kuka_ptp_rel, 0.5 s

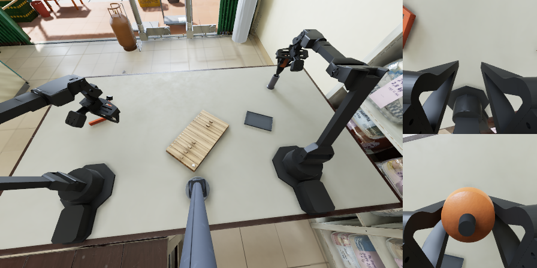R joints -7 24 73 0 64 1, 596 -537 150, 32 -4 -95, -14 -99 0, 38. L joints 28 -14 120 0 74 -1, 302 342 149, 1 0 -100, -48 -88 -1, 34. Head -6 60. Camera -94 -7 652, 50 -5 -87, -10 -100 0

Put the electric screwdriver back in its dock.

R: PTP_REL {A1 0.11, A2 0.13, A3 1.42, A4 0.03, A5 -1.46, A6 -0.08}
R: GRIP(33.1)
L: GRIP(33.4)
